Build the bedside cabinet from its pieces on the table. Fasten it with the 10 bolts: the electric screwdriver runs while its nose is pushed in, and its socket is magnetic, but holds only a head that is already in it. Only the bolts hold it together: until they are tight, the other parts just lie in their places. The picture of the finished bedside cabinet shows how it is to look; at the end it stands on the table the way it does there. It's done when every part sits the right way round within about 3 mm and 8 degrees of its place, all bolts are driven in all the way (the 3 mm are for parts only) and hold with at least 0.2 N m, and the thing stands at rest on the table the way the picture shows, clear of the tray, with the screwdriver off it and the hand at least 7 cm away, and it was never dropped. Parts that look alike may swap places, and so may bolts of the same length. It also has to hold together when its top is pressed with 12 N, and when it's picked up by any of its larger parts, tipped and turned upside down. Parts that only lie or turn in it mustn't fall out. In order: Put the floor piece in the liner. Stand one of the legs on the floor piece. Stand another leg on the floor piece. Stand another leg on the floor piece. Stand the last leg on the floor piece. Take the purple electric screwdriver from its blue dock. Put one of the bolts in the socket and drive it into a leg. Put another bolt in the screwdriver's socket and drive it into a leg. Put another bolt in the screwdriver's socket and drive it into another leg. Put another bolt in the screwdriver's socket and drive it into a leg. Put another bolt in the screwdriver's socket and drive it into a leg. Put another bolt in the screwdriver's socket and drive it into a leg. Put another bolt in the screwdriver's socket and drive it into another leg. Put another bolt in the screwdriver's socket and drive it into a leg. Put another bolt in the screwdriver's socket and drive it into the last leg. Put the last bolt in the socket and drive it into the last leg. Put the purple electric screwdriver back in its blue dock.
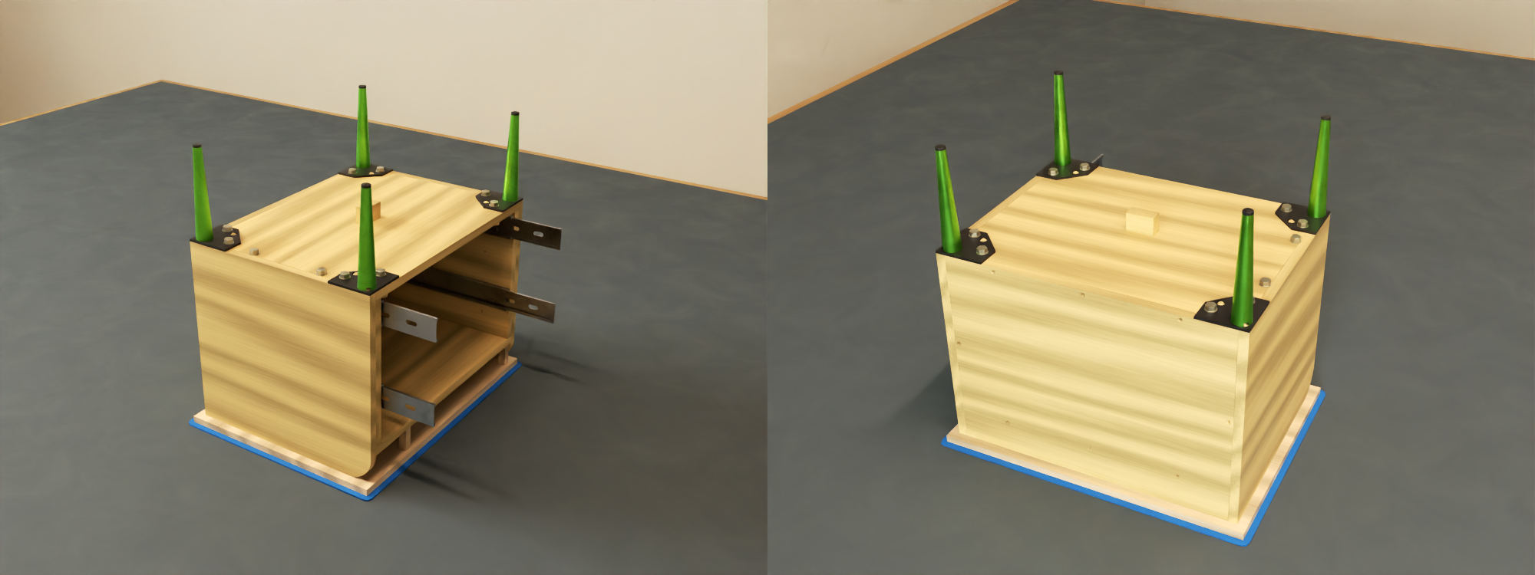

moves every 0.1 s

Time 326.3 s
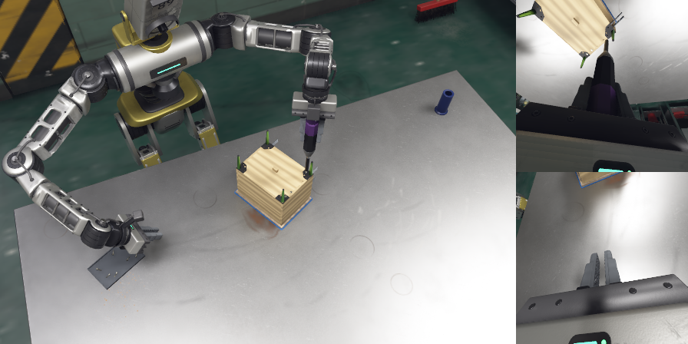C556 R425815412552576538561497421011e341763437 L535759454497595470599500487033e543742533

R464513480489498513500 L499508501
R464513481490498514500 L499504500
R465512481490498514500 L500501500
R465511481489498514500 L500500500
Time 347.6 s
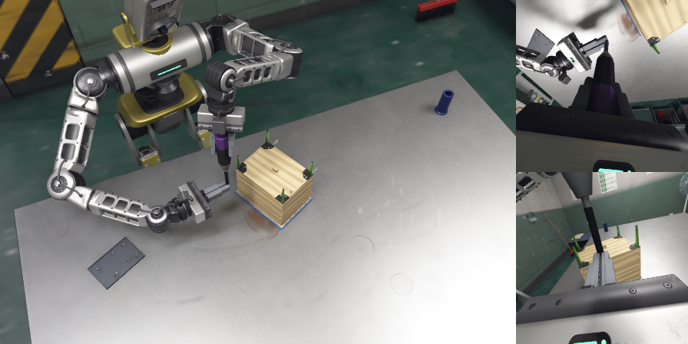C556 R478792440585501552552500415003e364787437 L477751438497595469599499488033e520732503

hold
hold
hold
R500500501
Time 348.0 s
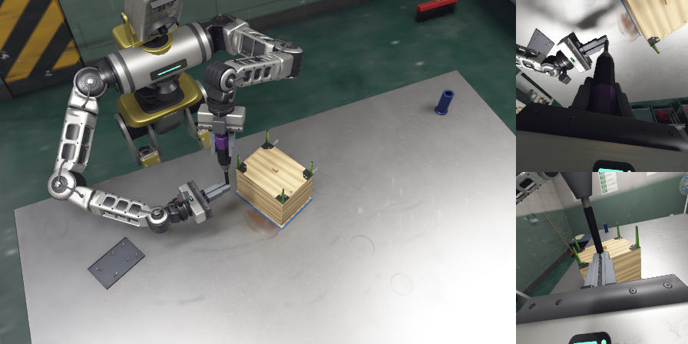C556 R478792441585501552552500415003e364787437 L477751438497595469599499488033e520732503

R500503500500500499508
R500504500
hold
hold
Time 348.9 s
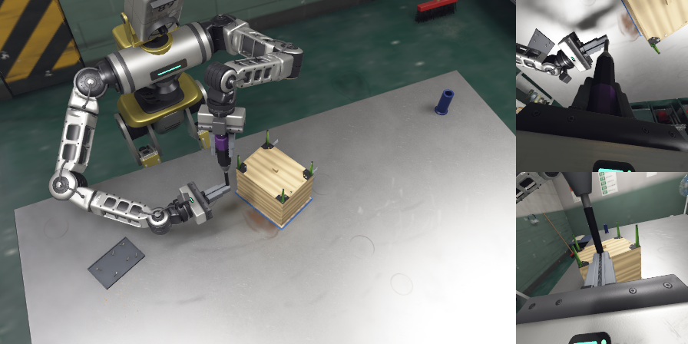C556 R478794441585500552552500415002e364788437 L477752438497595469599499488033e520733503

hold
hold
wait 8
R500500500500500500514
R500500500500500500510
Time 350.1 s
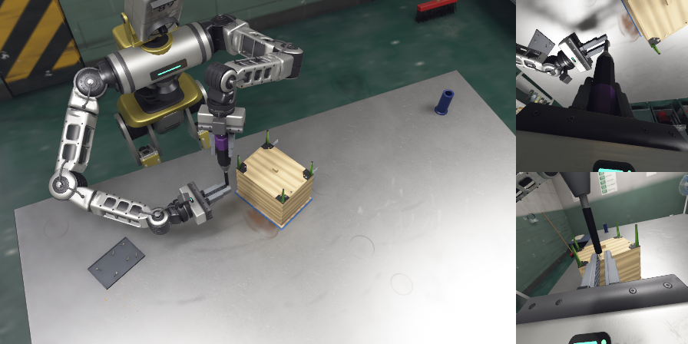C556 R478794440585501552552500415015e364788437 L477752438496595470599500487033e520733503

hold
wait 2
R497502499
R493505497 L500498500
R487507492502500502500 L501491501
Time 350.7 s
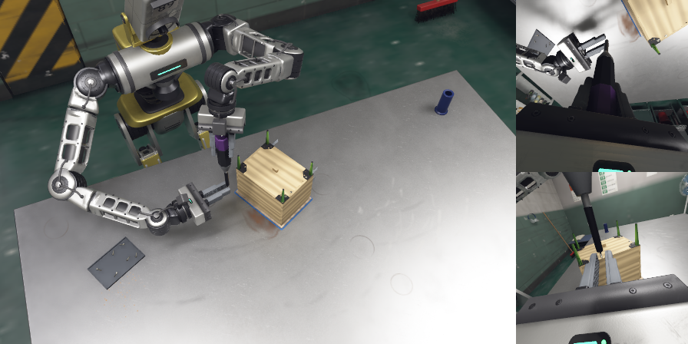C556 R477795440585500552552500415012e363788438 L477752438497595470599499488033e520733503

R481505488504501506500 L504481502e498485505
R480504488507502510500 L517483505e507483514
R484504492510502512500 L533493509
R489505495511502514500 L545501512
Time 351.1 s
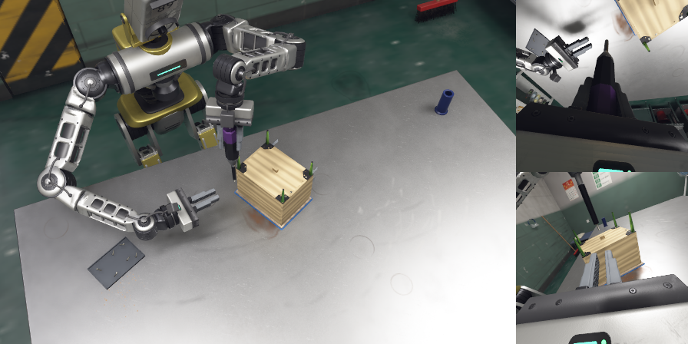C556 R469797435586506551549516414012e357784437 L485747440497595469599499488033e523729508

R490505495511502514500 L549505512e525509525
R489504495510502514500 L549505512
R488505496510502514500 L549505512500500500500
R488505496511503514500 L549504512
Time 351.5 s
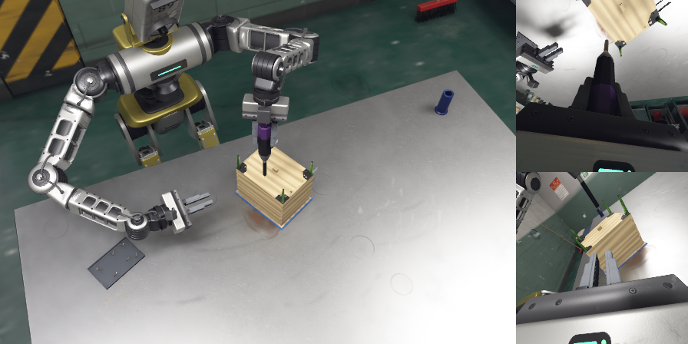C556 R464799433585517550540540418012e353779436 L507750445496595469599500487033e534733519

R488505495511503514503 L549505513
R488505495511503514500 L547505512e513506522
R488506495510504514496 L545506511
R488506495510504514500 L533512508
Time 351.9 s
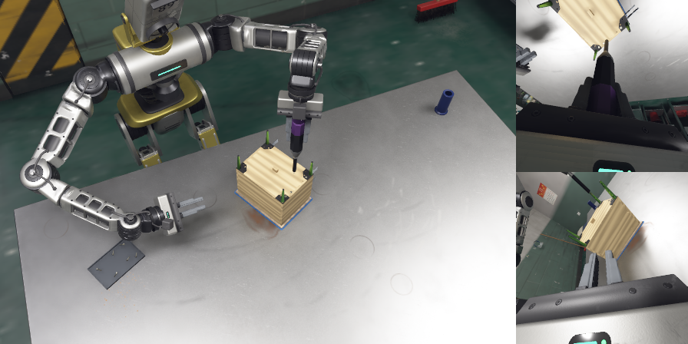C556 R459801431583527548524561424011e349773435 L528753450496595469599500487033e540737528

R487505494510505514500 L517520504
R487505494510505514500 L506520501
R487505494510506514500 L501514501
R487505494510506514500 L499507501
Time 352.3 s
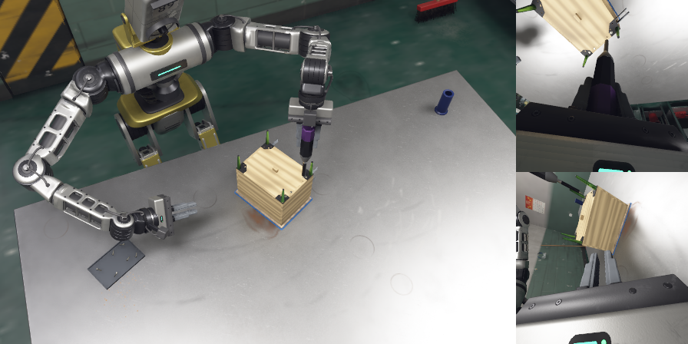C556 R453804428580537547503575434011e347769435 L533761451496595469599500487033e542742532

R486506495510506513500 L500504500
R486506495510507513500
R486506494509508514500e495488500 L499500500
R487505494509508513500
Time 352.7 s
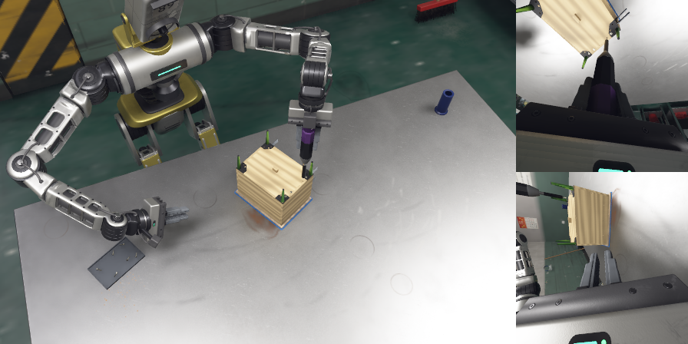C556 R447806426577547544480583447011e344764436 L533763451496595469599500487033e542742532

R486505494509508513500
R485505494509508513500
R486504494509508513500
R486505494508509513500
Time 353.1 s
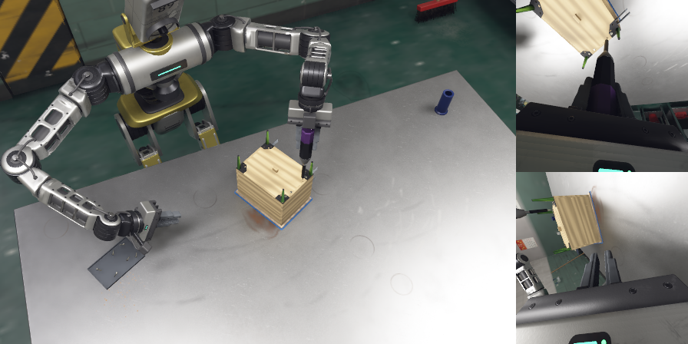C556 R441808423573554542460583461011e342761436 L533763451496595469599500487033e542743532

R485506493508510512500
R485506493508510512500
R485506493508510513500
R485505494508511513500
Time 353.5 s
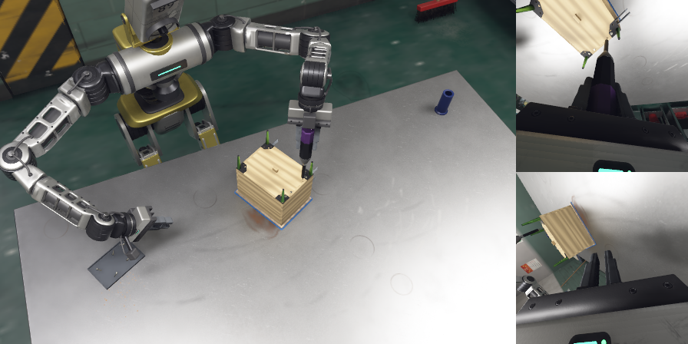C556 R435811420567563539440577479011e339758437 L533763451496595469599500487033e542742532

R485505494507511512500
R485505494507511512500
R485506493507511512500
R485506493506512511500
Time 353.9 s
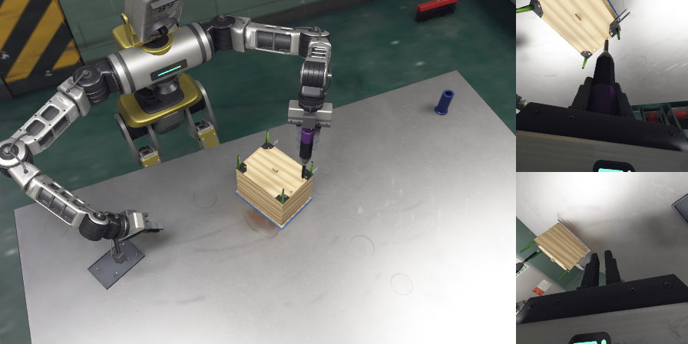C556 R427813417560572535423564502011e338756439 L533763451496595469599500487033e542742532

R484506494506512511500
R485505494506512511500
R485505493506513511500
R485505493506514511500
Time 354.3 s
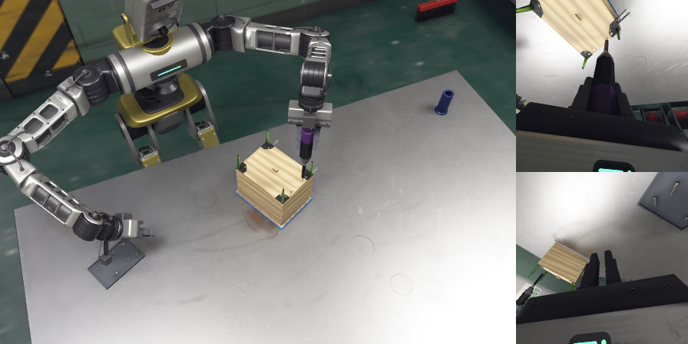C556 R420816414554578531416549524011e336755440 L533763451496595469599500487033e542742532

R485505493505514511500
R485505494505513511500e498494501
R486505494505513510500
R486505493504514510500
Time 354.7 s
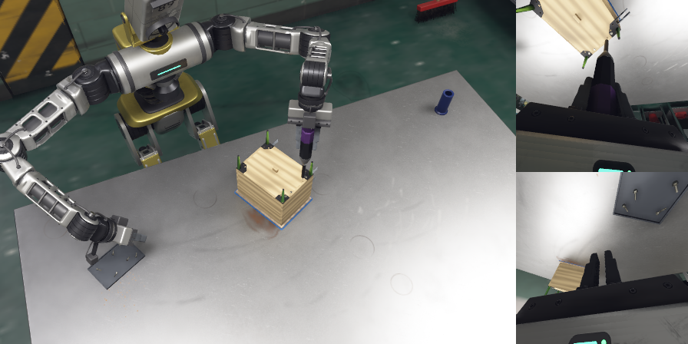C556 R414818411547584527417532545011e334753440 L533762451496595469599500487033e542742532

R485506494504514510500
R485505494504515510500
R485505494503515510500
R486504494503515509500
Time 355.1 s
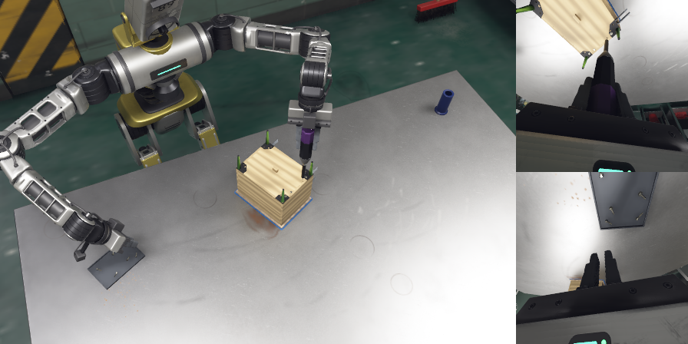C556 R407821408539589522426517565011e333752442 L533763451496595469599500487033e542742532

R486504494503515509500
R486505493502515509500
R486505494502515509500
R485504494502516509500
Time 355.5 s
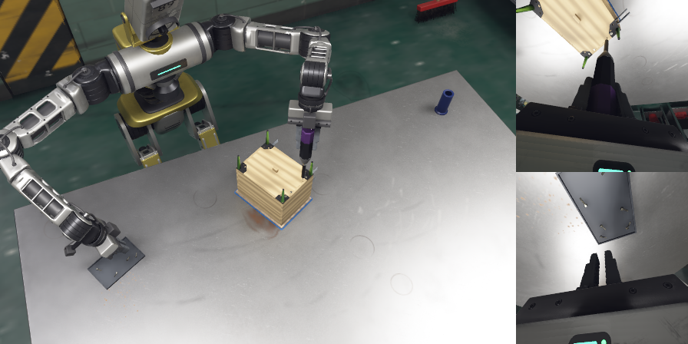C556 R401823405531594517442504581011e332752442 L533763451496595469599500487033e542742532

R486504494501516508500
R487504494500516508500
R487504494500516508500
R486504493500516508500
